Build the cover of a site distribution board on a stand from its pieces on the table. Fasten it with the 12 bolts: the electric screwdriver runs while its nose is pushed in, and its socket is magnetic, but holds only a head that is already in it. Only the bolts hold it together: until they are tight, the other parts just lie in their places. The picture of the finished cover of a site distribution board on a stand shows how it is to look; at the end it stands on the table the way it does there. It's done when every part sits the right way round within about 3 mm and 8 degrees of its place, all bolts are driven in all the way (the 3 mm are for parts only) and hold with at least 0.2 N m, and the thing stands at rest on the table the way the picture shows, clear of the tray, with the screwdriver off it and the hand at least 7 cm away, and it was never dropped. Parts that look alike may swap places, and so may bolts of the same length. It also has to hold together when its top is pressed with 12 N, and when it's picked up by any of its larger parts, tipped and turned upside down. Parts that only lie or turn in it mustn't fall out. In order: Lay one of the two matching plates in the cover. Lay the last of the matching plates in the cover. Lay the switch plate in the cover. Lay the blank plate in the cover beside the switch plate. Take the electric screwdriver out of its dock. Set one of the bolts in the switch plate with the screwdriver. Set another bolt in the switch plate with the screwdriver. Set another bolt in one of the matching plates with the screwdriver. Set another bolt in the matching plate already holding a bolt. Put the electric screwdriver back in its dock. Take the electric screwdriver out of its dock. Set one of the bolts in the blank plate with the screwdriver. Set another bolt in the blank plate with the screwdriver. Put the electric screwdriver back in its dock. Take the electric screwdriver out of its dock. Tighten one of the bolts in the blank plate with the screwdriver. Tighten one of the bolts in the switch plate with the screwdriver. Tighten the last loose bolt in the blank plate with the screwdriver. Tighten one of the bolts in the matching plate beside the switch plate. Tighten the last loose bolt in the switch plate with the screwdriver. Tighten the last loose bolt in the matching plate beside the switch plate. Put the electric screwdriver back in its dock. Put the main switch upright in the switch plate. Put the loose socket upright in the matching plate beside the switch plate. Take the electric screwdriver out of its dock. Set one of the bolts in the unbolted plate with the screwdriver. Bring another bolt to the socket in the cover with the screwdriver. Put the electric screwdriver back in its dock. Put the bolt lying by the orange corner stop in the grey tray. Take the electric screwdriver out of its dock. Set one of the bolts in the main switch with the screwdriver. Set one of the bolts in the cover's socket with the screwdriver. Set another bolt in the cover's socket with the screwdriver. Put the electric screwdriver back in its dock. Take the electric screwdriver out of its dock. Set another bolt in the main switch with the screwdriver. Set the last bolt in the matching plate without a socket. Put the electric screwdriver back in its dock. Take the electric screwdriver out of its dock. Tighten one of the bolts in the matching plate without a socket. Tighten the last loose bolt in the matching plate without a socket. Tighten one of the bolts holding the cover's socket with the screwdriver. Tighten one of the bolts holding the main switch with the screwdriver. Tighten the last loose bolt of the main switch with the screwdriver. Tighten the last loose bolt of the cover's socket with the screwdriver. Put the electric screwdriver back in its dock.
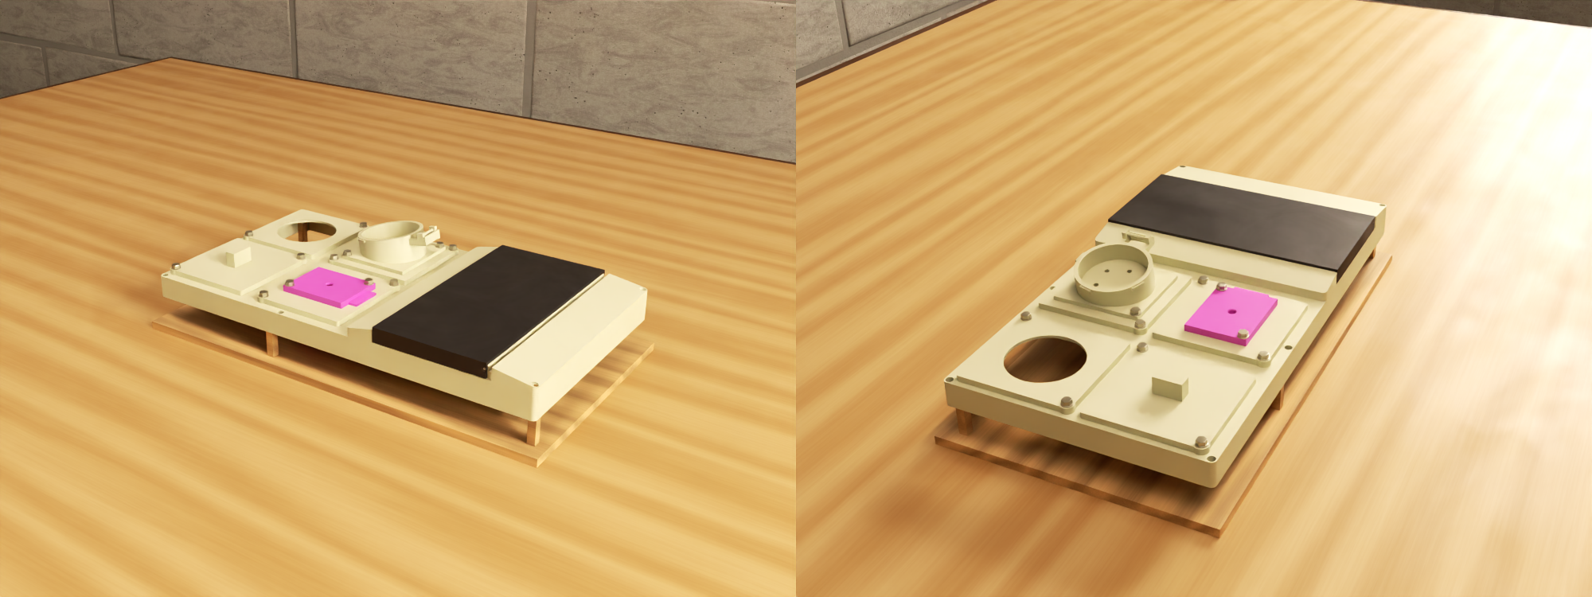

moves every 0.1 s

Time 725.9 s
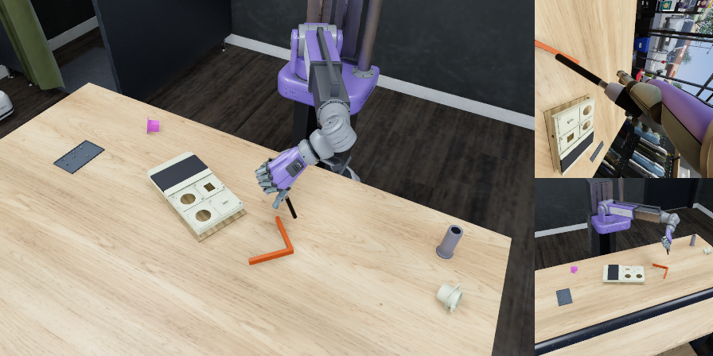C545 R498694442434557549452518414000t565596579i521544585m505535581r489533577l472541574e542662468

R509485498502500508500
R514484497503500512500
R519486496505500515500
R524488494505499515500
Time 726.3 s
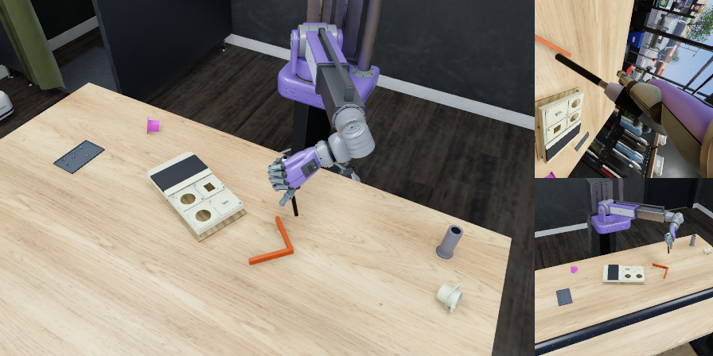C545 R504688440425541552449514415000t565596579i521544585m505535581r489533577l472541574e551663465

R528489492504497513500
R531491491503495511500
R534493489502493508500
R538495487501490505500
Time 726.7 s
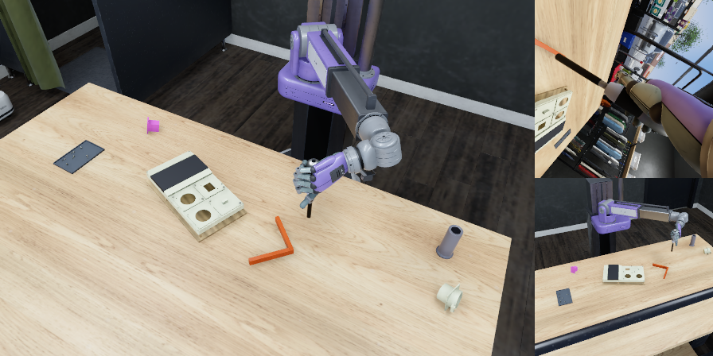C545 R518684435416527546455510411000t565596579i521544585m505535581r489533577l472541574e566667462

R543497485501487502500
R547498485501486500500
R547499486500486500500
R547499488499486499500
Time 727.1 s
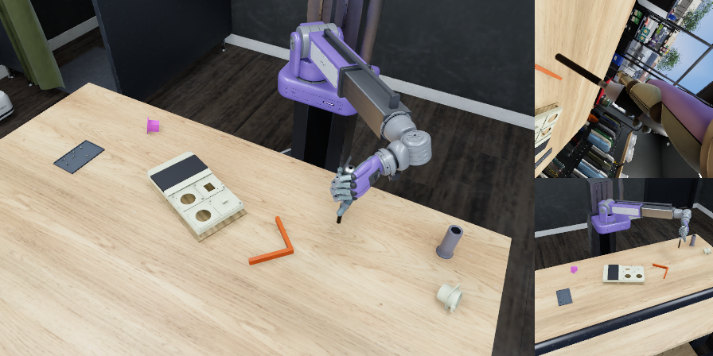C545 R537684428407525528474510404000t565596579i521544585m505535581r489533577l472541574e582668465

R547499489500486499500
R548498490500486499500
R549498491500486499500
R549498494500486499500
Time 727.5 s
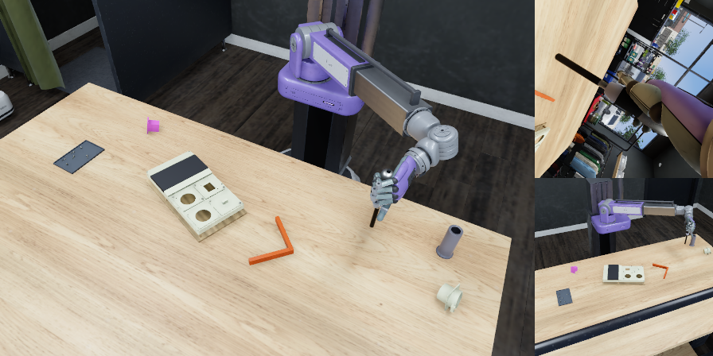C545 R558684422404526509494511401000t565596579i521544585m505535581r489533577l472541574e597668469

R550499496499486499500
R551499498499486499500
R551499500500486499500
R550500501500486499500
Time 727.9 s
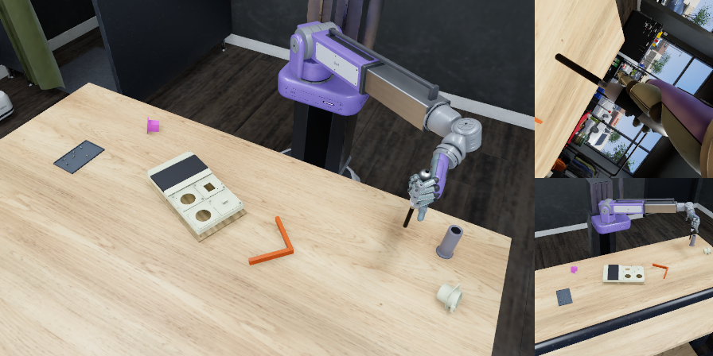C545 R580684420404526489514511402000t565596579i521544585m505535581r489533577l472541574e611668475

R549503503500487499500
R548504504500487499500
R547504505499487499500
R546504505499488499500
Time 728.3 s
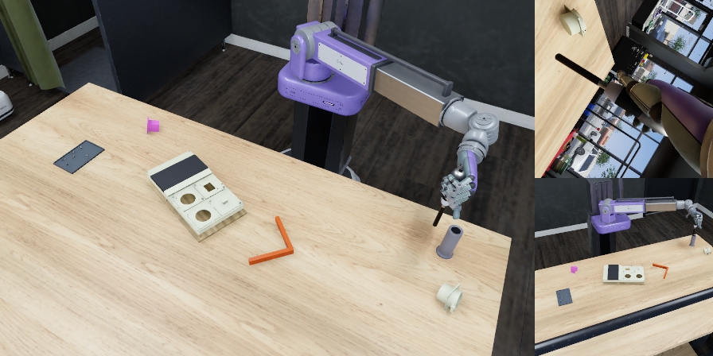C545 R601687421408526471532510406000t565596579i521544585m505535581r489533577l472541574e623670482

R546504505500489500500
R544505505500490500500
R540506505500491499500
R532506504500494499500
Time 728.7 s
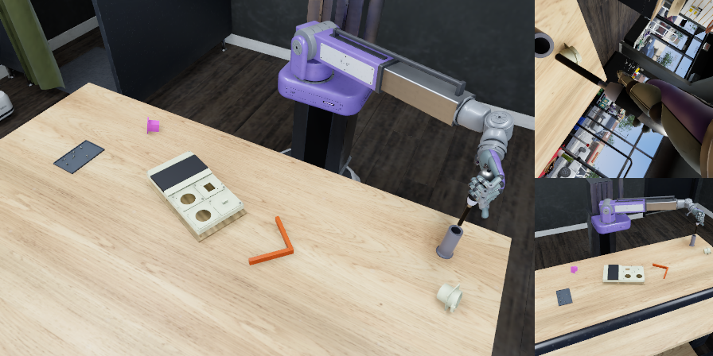C545 R620689422413525459545510411000t565596579i521544585m505535581r489533577l472541574e634672487

R523506503500496499500
R513505502
R505503502
R501501501
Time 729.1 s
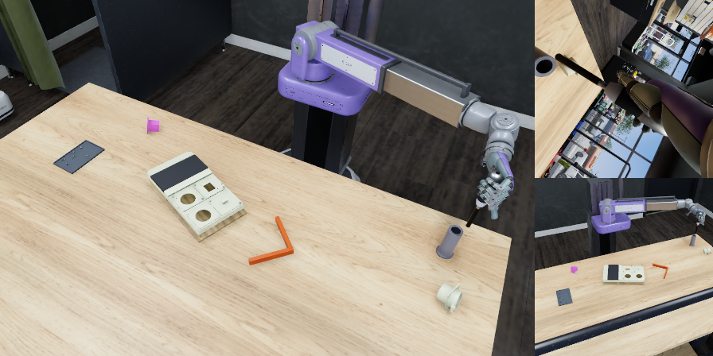C545 R625692423414526457547510412000t565596579i521544585m505535581r489533577l472541574e639674489

hold
hold
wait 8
R497499501
R492500501
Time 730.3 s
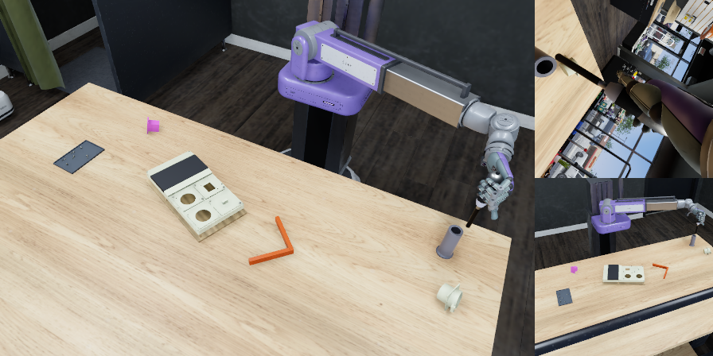C545 R625692423414526457547510412000t565596579i521544585m505535581r489533577l472541574e639675489

R486502500501500499500
R483505500
R484510500
R491517500500500499500
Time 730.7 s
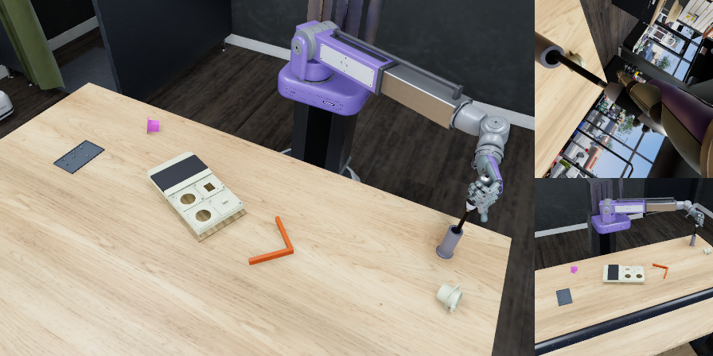C545 R619695422414526457547510412000t565596579i521544585m505535581r489533577l472541574e633677489

R497522501
R501527501
R501528501
R500530501
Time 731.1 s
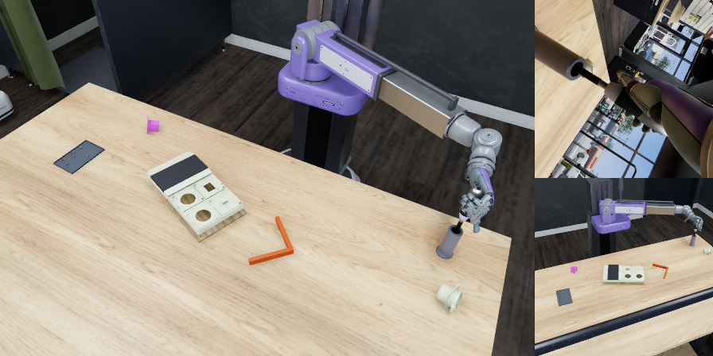C545 R619707422414526457547510412000t565596579i521544585m505535581r489533577l472541574e633687489

R499527501
R499520500
R499511500
R500504501
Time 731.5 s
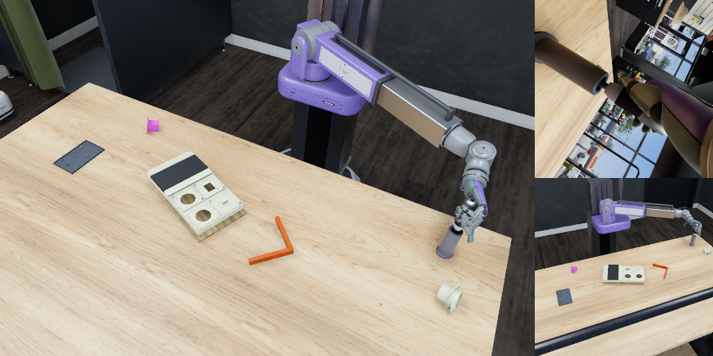C545 R618716422414526457547510412000t565596579i521544585m505535581r489533577l472541574e633695488

R500500501
hold
hold
hold
R499500501
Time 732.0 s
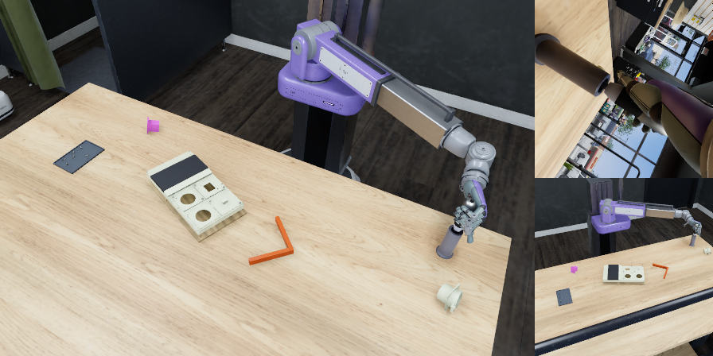C545 R618716422414527457547510412000t565596579i521544585m505535581r489533577l472541574e633695488

R498503501
R498504501
R499503501
R499503501
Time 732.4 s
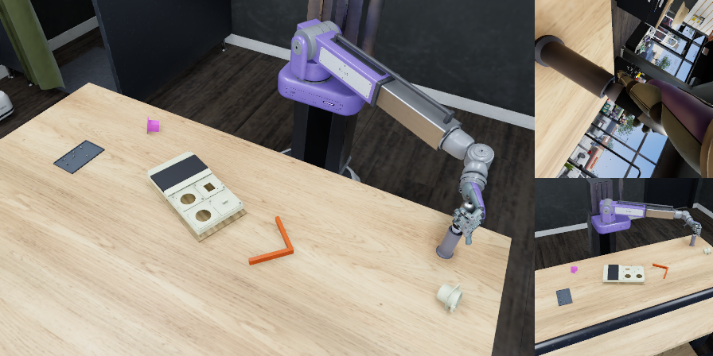C545 R618719422414527457547509412000t565596579i521544585m505535581r489533577l472541574e633697489

R499503501
R499503501
R499503501
R499503501
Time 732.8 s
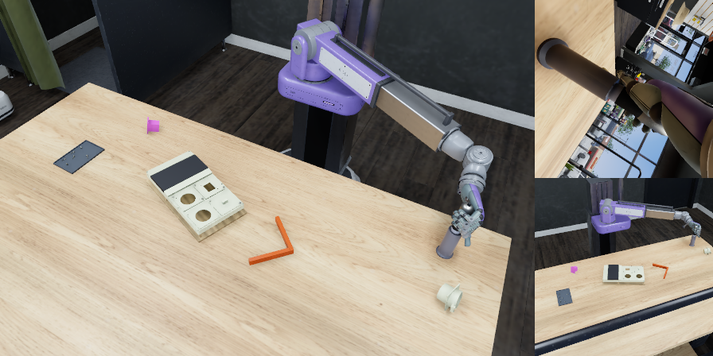C545 R618720422414527457547509412000t565596579i521544585m505535581r489533577l472541574e633699489

R499503500
R499498501
hold
hold
R499498500
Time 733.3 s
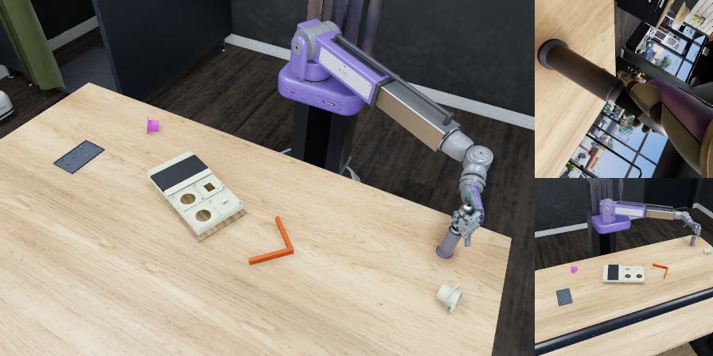C545 R618720422414527457547510412000t565596579i521544585m505535581r489533577l472541574e633699489

hold
hold
Ri500499498m500500497r500500498l501500500
R498499501500500500500i500506508m500512516r500511513l500507510
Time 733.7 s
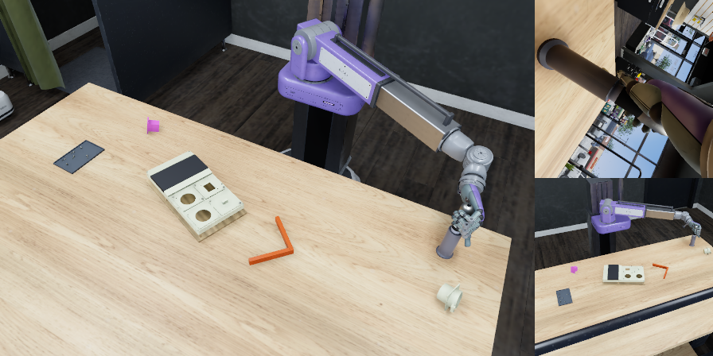C545 R618720422414527457547510412000t565596579i521544586m506535582r489533578l472541575e633699488

Ri501532522m499540532r498535529l497524519
R498499500i501537521m499553530r497546528l496529518
Ri501529513m500542517r498536518
Ri502515504
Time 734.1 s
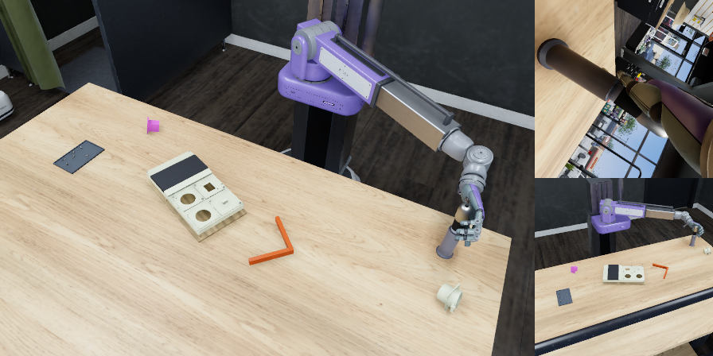C545 R618720422414527457547510412000t565596579i522580609m505587616r487579610l468570595e633699489

Ri501510501m500508501r499511502l499508501
Rt499499501l499506501
Rr500505500
hold
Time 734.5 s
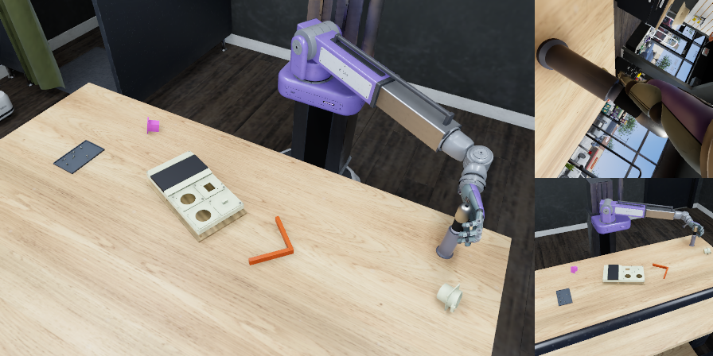C545 R618720422414527457547510412000t563596580i523588610m505592616r486587611l467576596e633698488

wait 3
R499500501t500500501
R502500503
R507499505t501499501
R515498509501499501500
